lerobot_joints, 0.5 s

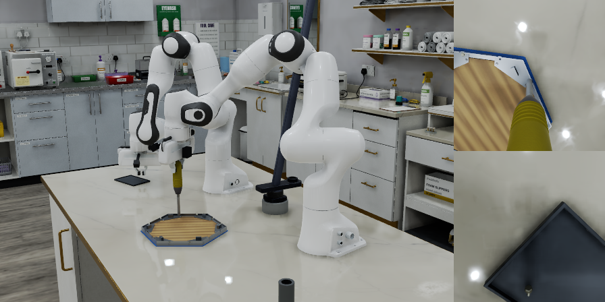R joints -50 14 2 158 -3 8 74, 317 -639 45, 0 0 -100, 87 -49 0, 11. L joints -57 -26 113 126 34 46 -17, 353 -108 197, 2 -3 -100, -79 -61 0, 34. Camera 1062 1658 707, -45 -86 -23, -89 46 -2
{"right_j1.pos": -49.9, "right_j2.pos": 14.0, "right_j3.pos": 1.7, "right_j4.pos": 158.1, "right_j5.pos": -3.1, "right_j6.pos": 7.6, "right_j7.pos": 74.5, "right_grip.pos": 14, "left_j1.pos": -57.0, "left_j2.pos": -25.8, "left_j3.pos": 113.4, "left_j4.pos": 125.9, "left_j5.pos": 33.6, "left_j6.pos": 46.1, "left_j7.pos": -17.1, "left_grip.pos": 43}

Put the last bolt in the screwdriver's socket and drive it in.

{"right_j1.pos": -49.9, "right_j2.pos": 14.0, "right_j3.pos": 1.7, "right_j4.pos": 158.1, "right_j5.pos": -3.1, "right_j6.pos": 7.6, "right_j7.pos": 74.5, "right_grip.pos": 14, "left_j1.pos": -57.4, "left_j2.pos": -26.2, "left_j3.pos": 114.0, "left_j4.pos": 126.0, "left_j5.pos": 34.2, "left_j6.pos": 45.7, "left_j7.pos": -17.3, "left_grip.pos": 34}
